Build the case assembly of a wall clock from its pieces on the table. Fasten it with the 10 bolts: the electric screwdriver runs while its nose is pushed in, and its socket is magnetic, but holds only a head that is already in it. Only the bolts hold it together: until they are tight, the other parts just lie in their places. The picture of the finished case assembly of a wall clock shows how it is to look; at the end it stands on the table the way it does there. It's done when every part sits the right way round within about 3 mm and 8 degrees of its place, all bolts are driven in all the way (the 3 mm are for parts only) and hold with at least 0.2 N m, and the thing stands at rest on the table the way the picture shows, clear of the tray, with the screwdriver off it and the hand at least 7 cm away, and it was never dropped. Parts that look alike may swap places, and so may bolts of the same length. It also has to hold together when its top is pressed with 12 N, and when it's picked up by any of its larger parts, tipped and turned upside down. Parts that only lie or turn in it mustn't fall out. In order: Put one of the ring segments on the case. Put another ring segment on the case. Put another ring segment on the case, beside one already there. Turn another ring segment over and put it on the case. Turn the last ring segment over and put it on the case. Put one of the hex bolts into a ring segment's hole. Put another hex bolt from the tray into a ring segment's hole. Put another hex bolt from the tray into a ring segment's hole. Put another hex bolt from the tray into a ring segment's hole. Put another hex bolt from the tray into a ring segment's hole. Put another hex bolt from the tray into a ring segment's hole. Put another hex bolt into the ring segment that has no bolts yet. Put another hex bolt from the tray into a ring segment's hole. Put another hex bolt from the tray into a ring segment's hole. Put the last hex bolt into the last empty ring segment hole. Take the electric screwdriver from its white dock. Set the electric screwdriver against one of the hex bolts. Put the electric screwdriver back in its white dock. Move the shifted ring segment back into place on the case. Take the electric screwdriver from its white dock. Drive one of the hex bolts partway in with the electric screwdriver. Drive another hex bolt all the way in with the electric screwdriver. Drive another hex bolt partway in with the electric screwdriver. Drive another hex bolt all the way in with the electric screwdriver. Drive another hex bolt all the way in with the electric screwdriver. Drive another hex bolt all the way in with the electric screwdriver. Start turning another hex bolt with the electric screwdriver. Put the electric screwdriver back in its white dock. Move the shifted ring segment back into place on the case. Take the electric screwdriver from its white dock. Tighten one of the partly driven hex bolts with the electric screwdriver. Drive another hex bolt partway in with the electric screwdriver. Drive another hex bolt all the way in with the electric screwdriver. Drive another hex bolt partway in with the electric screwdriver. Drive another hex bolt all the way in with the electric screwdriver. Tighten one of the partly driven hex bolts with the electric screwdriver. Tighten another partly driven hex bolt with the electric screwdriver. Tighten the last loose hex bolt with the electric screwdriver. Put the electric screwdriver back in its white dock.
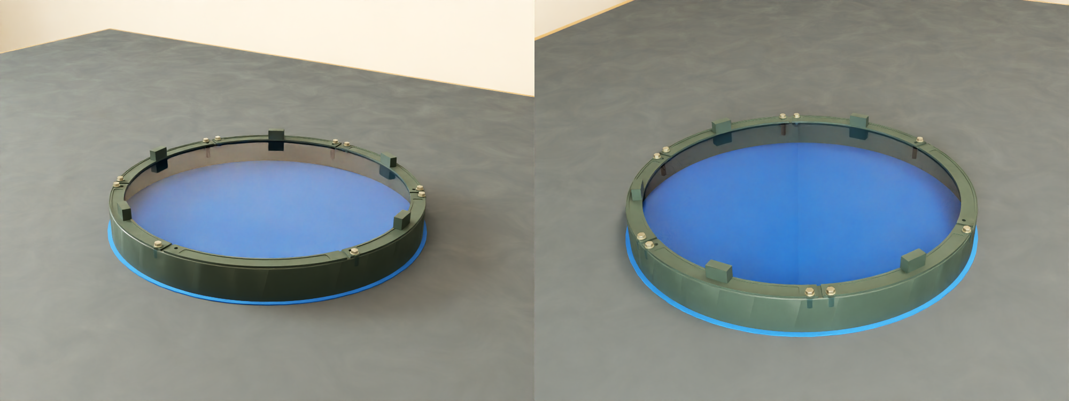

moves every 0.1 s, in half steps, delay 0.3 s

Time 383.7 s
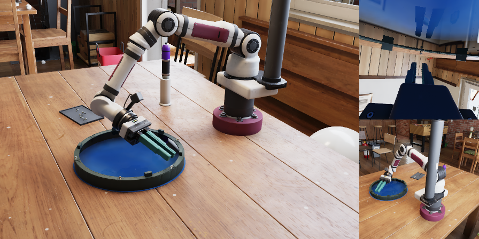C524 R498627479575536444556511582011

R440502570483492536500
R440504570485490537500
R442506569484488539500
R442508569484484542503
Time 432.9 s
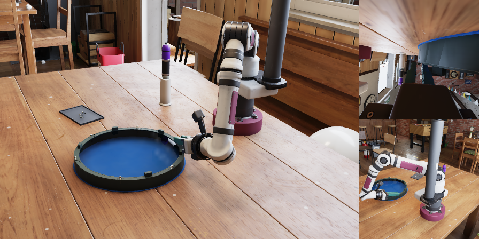C524 R502634519465533588408503462011

R500480500494506506500
R496466503489514512500
R486462513484526521500
R474464522480534528500
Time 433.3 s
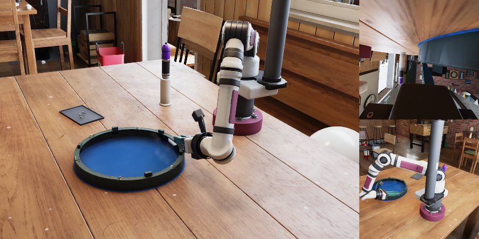C524 R502634519465533588408503462011

R466474529478540532500
R461486534480546532500
R463494530483548532500
R467498528485548533500
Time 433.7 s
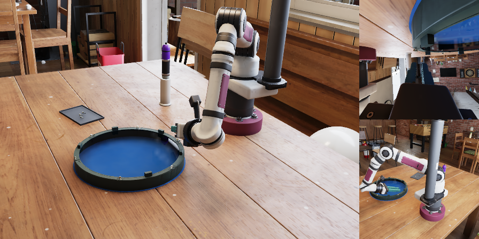C524 R500626522475539589403486479011

R469502529486548534500
R467502528487548536500
R467502528489548537500
R467504528492548536500
